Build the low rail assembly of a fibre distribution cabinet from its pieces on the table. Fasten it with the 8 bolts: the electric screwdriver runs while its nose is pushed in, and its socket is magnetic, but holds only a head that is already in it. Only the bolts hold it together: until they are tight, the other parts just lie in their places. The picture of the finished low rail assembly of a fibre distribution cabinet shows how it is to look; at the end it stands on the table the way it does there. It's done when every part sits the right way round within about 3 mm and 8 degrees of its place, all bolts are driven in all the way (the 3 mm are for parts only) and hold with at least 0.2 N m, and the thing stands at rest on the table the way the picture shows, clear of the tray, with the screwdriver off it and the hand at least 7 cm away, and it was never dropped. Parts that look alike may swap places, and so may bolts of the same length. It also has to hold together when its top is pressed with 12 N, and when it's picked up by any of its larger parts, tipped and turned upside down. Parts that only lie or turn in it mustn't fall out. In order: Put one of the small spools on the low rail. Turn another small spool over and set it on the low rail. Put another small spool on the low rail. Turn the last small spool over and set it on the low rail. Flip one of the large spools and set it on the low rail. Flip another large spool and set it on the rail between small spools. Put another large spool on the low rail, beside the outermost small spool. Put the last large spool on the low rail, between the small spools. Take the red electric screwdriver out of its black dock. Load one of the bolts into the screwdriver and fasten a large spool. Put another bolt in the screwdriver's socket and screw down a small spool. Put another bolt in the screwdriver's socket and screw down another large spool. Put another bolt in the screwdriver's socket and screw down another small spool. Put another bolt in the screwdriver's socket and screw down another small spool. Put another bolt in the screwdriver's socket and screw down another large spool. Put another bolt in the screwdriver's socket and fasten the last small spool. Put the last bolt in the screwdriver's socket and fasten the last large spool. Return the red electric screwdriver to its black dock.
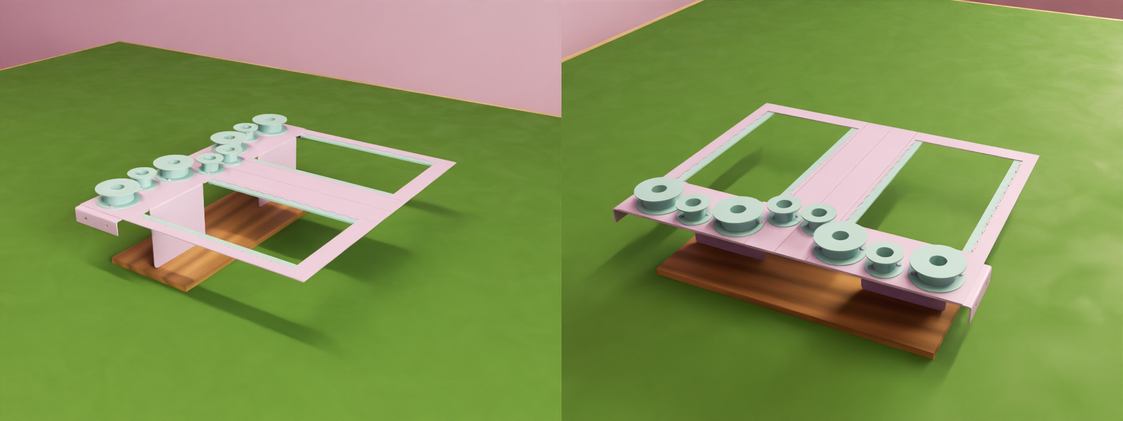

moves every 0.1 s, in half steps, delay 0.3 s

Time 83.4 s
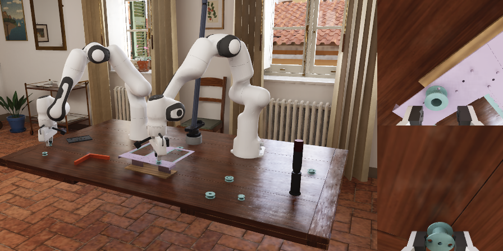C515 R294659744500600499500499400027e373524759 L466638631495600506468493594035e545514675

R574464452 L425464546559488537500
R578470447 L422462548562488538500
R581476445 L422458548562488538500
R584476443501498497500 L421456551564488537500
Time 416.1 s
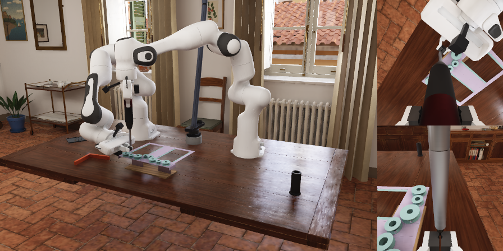C515 R436630630586521453452500412002e396528731 L437578631499600500484500599037e546512678

L500500500500518500500
R500500500 L500498500500532500500
L500498500500538500500
L500498500500538500500
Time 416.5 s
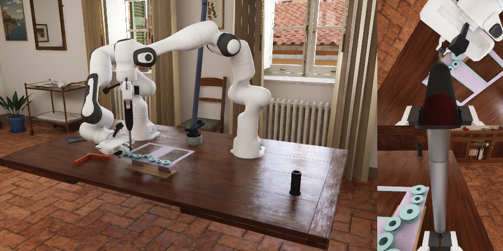C515 R436630630586521453452500412002e396528731 L437579631500600500493500600037e546512677

L500496500500538500500
L500496500500538500500
L498496501500538500500
L498496501500538500500
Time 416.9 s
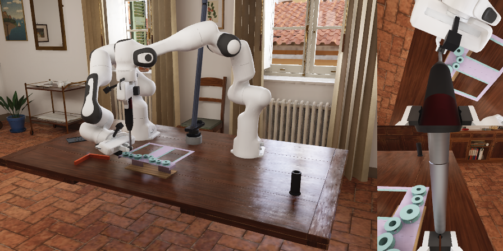C515 R436630630586521453452500412001e396528731 L437579631500600500519500598037e547513677

L498496501500538500500
L500496500500538500500
L500496500500538500500
L502496499501538502500
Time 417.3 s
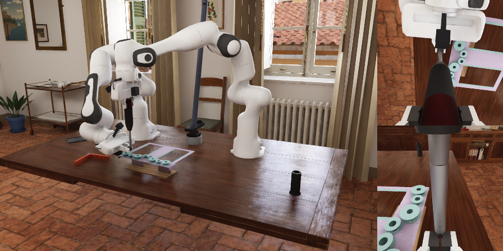C515 R436630630586521453452500412002e396528731 L436579631500600500546500589037e547513676

L500496500500538500500
L500496500500538500500
L500498500500538500500
L502498499501538502500
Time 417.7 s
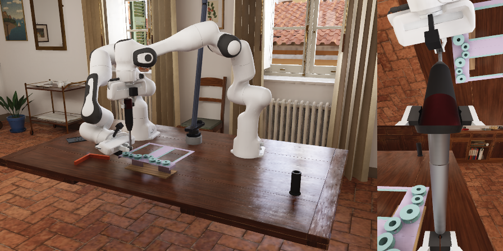C515 R436630630586521453452500412002e396528731 L436579631500600500573500569037e547513676

L498498501500538500500
L498498501500534500500
L500498500500520500500
hold
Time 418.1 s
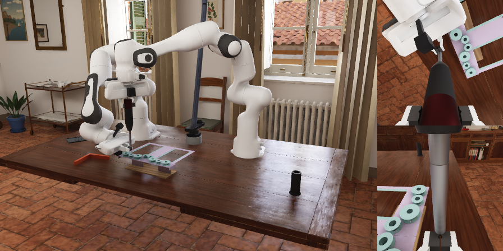C515 R436630630586521453452500412001e396528731 L436579631500600500588500548037e547513675

hold
hold
hold
hold
hold
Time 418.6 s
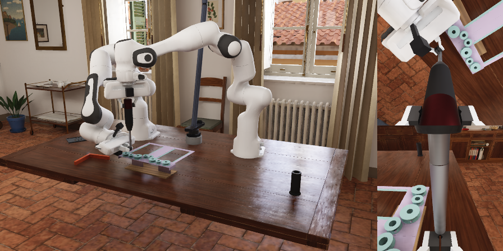C515 R436630630586521453452500412002e396528731 L436579631500600500592500540037e547513675

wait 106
R500500500500500500514
R500500500500500500509
hold
hold
hold
R497500502 L500494500
R492500503
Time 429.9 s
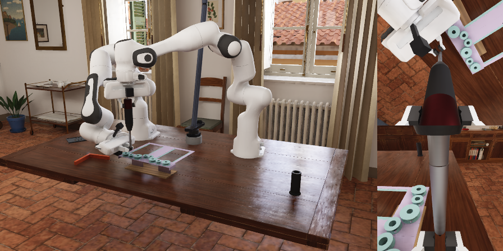C515 R436630630586521453452500412011e396528731 L436579631500600500592500540037e547513675

R485498506 L500490500
R481498511498498501500 L502488499
R472500519496498505500 L503490505
R465504531492498510500 L506496513
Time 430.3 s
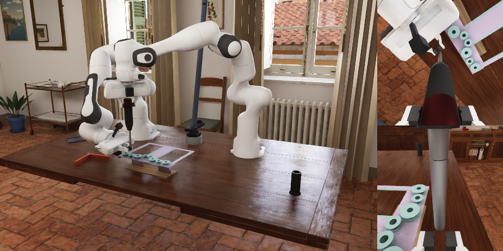C515 R435630631586521453452500412011e396528731 L436579631500600500592500540037e547513675

R458504545486494519500 L509510528
R455506562482490527500 L514522541
R444508574475488534500 L517538554
R435514583472484541500 L519542557
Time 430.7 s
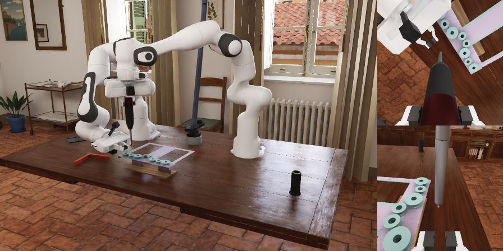C515 R428631638585525454455491411011e395524735 L437578633500600500592500540037e549511676

R434516584471480543500 L517542546
R434514581473478542500 L511532534
R435514583474478540500 L505520521
R436514584475476541500 L501510512
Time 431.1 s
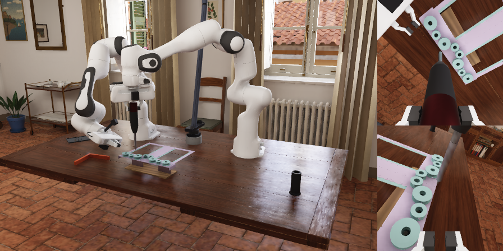C515 R413633657580542457475459413011e397517744 L441589645500600500592500540037e552508681

R436518584475472541500 L499504503
R437518581475470541500 L500504500
R436516584476470540500
R438514583478468539500
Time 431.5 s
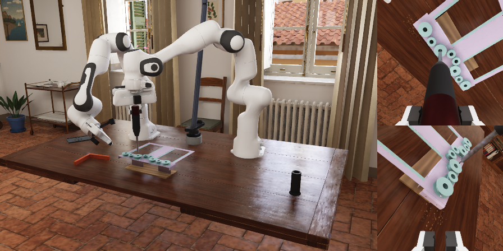C515 R401636672574555461502440420011e399511752 L442591647500600500592500540037e552508682

R434514584481466540500 L500496500
R431514583483466538500
R431514580481464537500
R433516577483462536500
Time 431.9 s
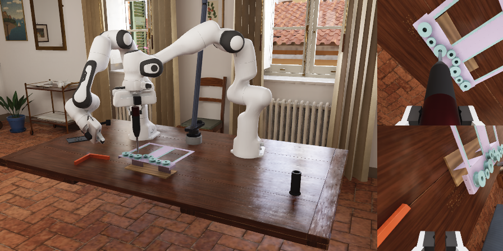C515 R387639690564569466538433436011e401507759 L442592647500600500592500540037e552508682

R435518578486460536500
R435522585488460535500
R434522588489460534500
R431520588491458533500
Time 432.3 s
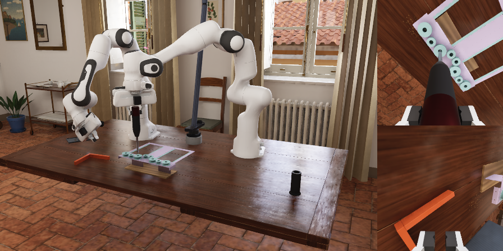C515 R373642707553580472569440460011e401505764 L442592647500600500592500540037e552508682

R430516586492456534500
R433514587494456533500
R435512585496454529500
R435516585497454528500
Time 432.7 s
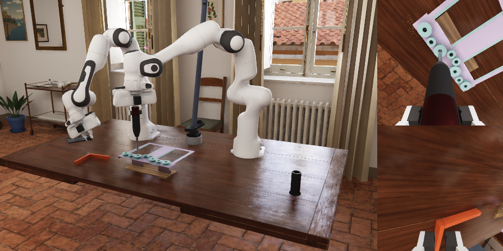C515 R357647728538590480592460495011e400505768 L442592647500600500592500540037e552508682

R435520590499454530500
R436520591500452529500
R433518587504452527500
R431516583505452525500
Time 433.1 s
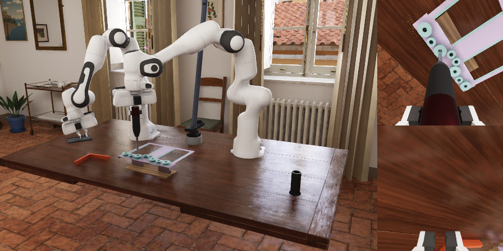C515 R345650744526596487595478524011e396506772 L442592647500600500592500540037e552508682

R433518579505454525500
R438522576506458523500
R451528563507466517500
R464528546506476513500
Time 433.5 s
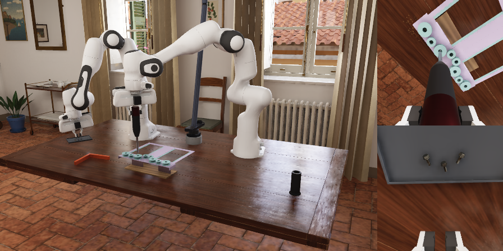C515 R331653762510599495582494557011e390508774 L442592647500600500592500540037e552508682

R476524526504486509500
R489520512502494506500
R497514502
R500510500
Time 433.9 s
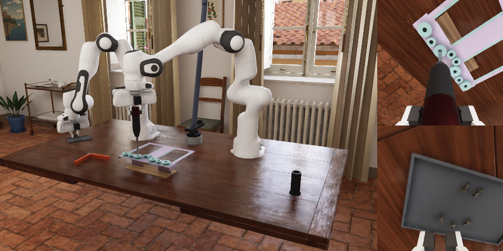C515 R323658773502600500570499572011e382512775 L442592647500600500592500540037e552508682

hold
hold
hold
hold
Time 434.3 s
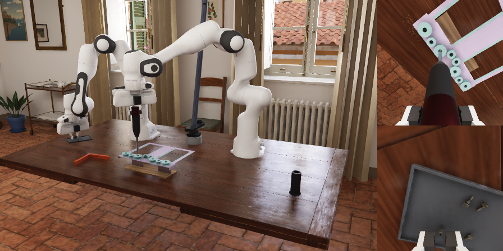C515 R323661773500600500569500572011e380514775 L442592647500600500592500540037e552508682

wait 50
R498502501 L500500500
R498504501 L500502500
R498506501 L500506500
R500508500 L500508500
R501510502 L500510500
R500510500500500500496 L500510500
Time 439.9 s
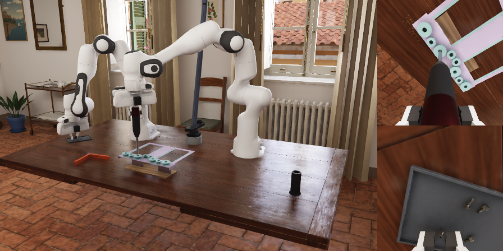C515 R323661773500600500569500572011e379514775 L442593647500600500592500540037e552508682

L500510500
R500502500 L500510500
L500506500
L500504500
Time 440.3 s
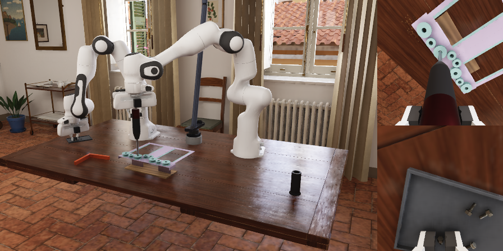C515 R323663773500600500569499572006e377516775 L442595647500600500592500540037e551509681

hold
hold
hold
hold
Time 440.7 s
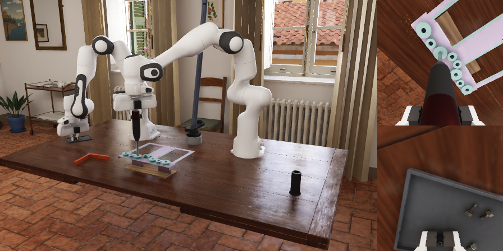C515 R323663773500600500569500572006e377516775 L442597647500600500592500540037e551509681

hold
R497500499
R489500498
R483500497
R483500497
R486500497
hold
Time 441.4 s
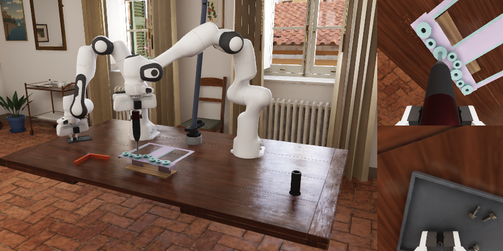C515 R321663773501600500569499572006e377516775 L442597647500600500592500540037e551509681

R498500501500500500505
hold
hold
hold
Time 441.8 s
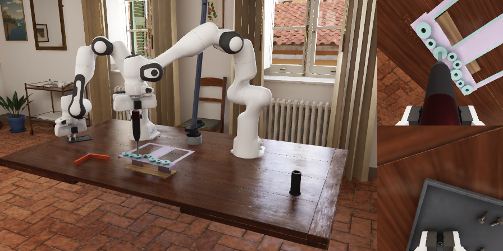C515 R319663772501600500569499572006e376516774 L442597647500600500592500540037e551509681

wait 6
R500496500
R500490500
R501486497500500500503
R507488493
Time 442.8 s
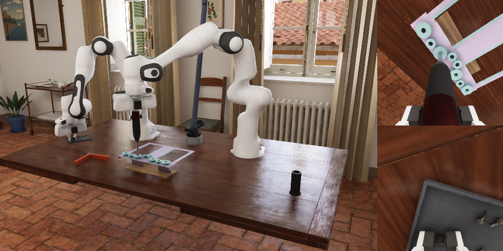C515 R319663773501600500569499572011e376516774 L442597647500600500592500540037e551509680

R514492488
R514498485500502500495
R513500487
hold
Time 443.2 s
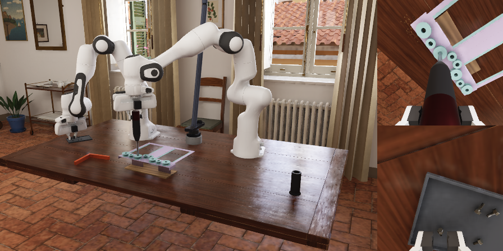C515 R321661771501600500569499572014e379514774 L442597647500600500592500540037e551509681

hold
hold
hold
hold
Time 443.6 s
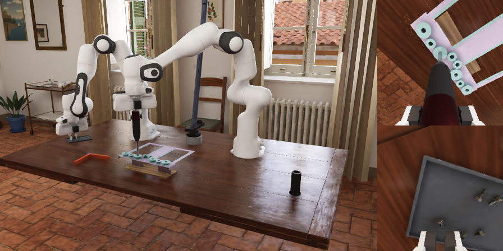C515 R322661770501600500570499571009e380514773 L442597647500600500592500540037e551509681

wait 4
Re489500570
hold
hold
R501498497 L500498500
hold
R500500500 L500498500
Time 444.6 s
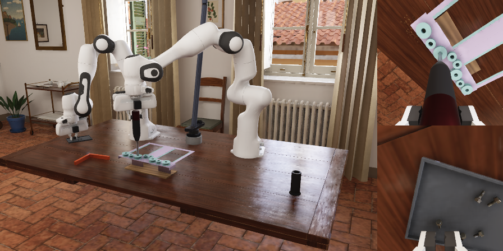C515 R322661769501600501570499571009e378514781 L442597647500600500592500540037e551509681

hold
hold
R500500500 L500496500
hold
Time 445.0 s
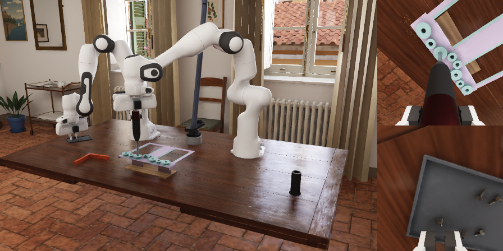C515 R322661769501600500570500571009e378514782 L442597647500600500592500540037e551509680

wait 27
R500502500500498500500
R500502500500494500500 L502498499
R501504502500492500500
R501506502500492500500
R500508500500494500500 L500500500
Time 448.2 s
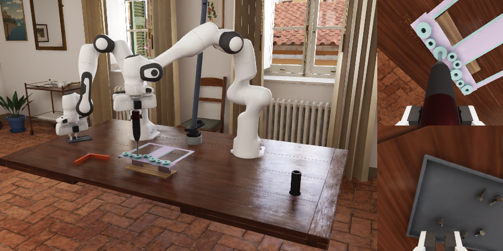C515 R322661769501600500569500573009e378514782 L442597647500600500592500540037e551509681

R500508500 L500502500
R500508500 L500504500
R500508500 L500504500
hold
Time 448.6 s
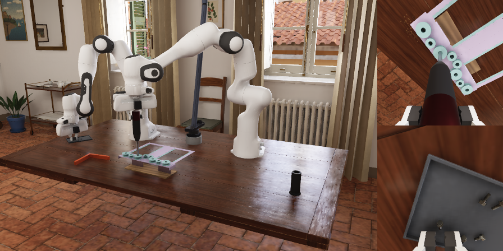C515 R322662770500600500565500576009e377515782 L442597647500600500592500540037e551509680

hold
hold
hold
hold
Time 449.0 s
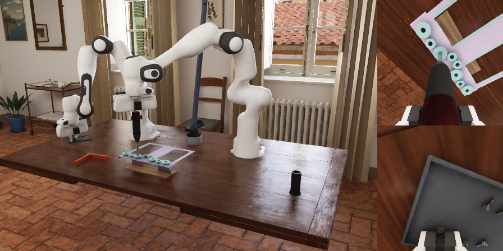C515 R322663770500600500565500576009e376516782 L442598647500600500592500540037e551509680

L500500500
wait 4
Re497502517
hold
hold
hold
R500500500
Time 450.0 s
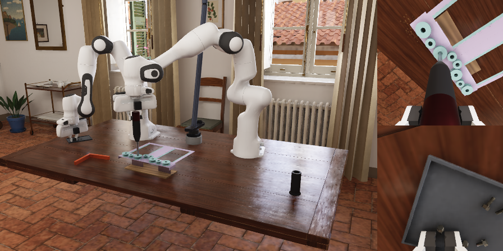C515 R322663770500600500566499576009e375516784 L442598647500600500592500540037e551509680

hold
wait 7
R500500500500500500491 L500500500
L500496500
L500494500
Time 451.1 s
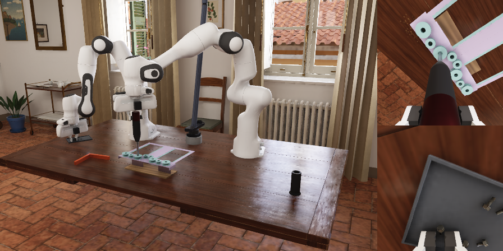C515 R322663769500600500565500576009e375516784 L442598647500600500592500540037e551509680

hold
L497494499
hold
L498498501
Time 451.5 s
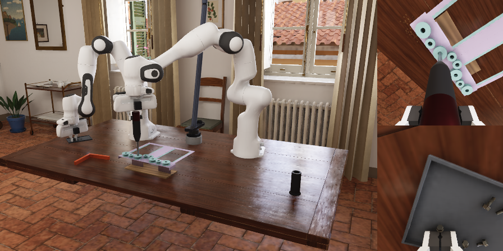C515 R322663769500600500565500576002e375516784 L442597647500600500592500540037e551509680

L500500500
L500502500
hold
hold
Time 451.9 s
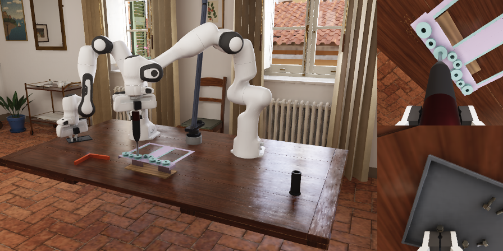C515 R322663769500600500565500576002e375516784 L441598647500600500592500540037e551509680

hold
hold
Re498500508
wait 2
L500500500
hold
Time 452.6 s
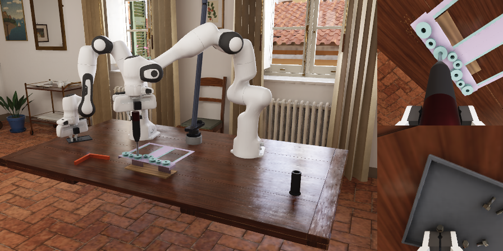C515 R322663770500600500565499576002e375516785 L441598647500600500592500540037e551509680

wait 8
L500498500
L500494500
hold
L500494500
L501496502
hold
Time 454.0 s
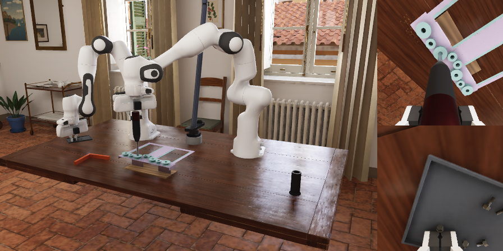C515 R322663769500600500565500576002e375516785 L442598647500600500592500540037e551509680

L500500500
L499502498
L500502500
hold
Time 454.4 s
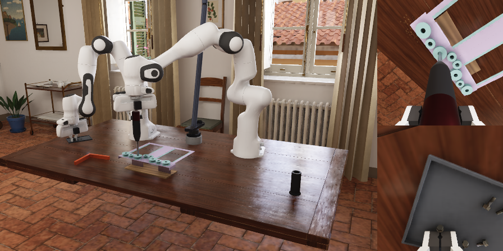C515 R322663769500600500565500576002e375516785 L442597647500600500592500540037e551509680

hold
hold
hold
hold
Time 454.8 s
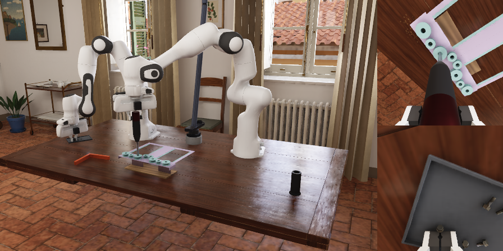C515 R322663769500600500565500576002e375516785 L442598647500600500592500540037e551509680

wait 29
R500498500 L500500500
R501496502 L500502500
R501492502 L500504500
R500488500 L502506499
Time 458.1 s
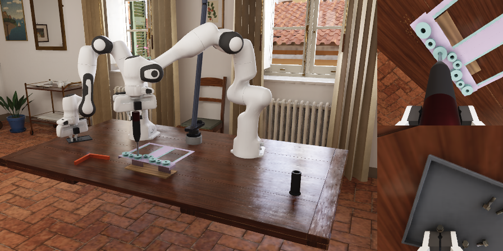C515 R322663769500600500565500576002e375516785 L442598647500600500592500540037e551509680

R505482494501504497500 L502508499
R514476488502510496500 L500508500
R525470473503522493500 L500508500
R537468458502536489500
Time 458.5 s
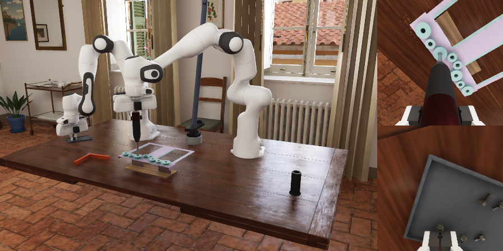C515 R323661769501600500566499575002e378514786 L442598647500600500592500540037e551509680

R550470442505548482500
R563472429507558478500
R570476421509564477500 L503508501
R571480420509564477500
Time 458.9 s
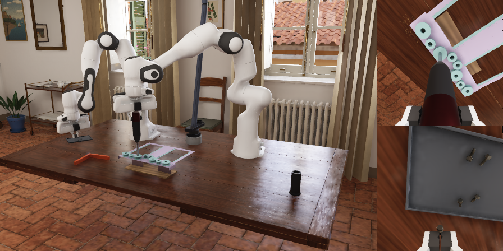C515 R330654761509600501583492555002e386509782 L442599647500600500592500540037e551509680

R574482421509564474500
R575482418509564474500 L500506500
R575484418511564473500
R573486419513564472500 L499508498
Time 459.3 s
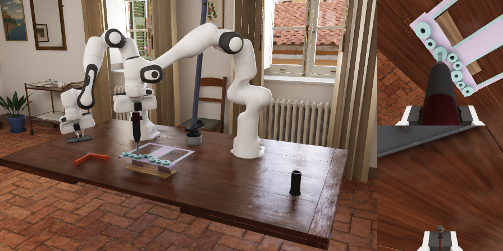C515 R345650744526597500596475509002e394506776 L442599647500600500592500540037e551509680

R569484420513562469500
R565484417515560468500 L502508499
R566486416515558468500
R573490419515556465500
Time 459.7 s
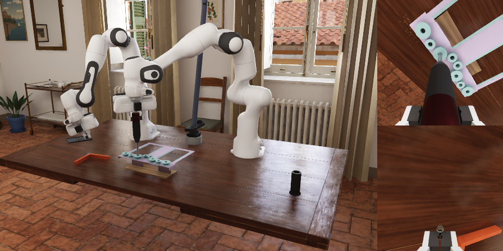C515 R361646727542590492582458461002e398505772 L442599647500600500592499540037e550510680

R575492418515554465500
R575492415517552464500 L500508500
R575488415519550460500 L499508503
R575480418518550459500e484510484
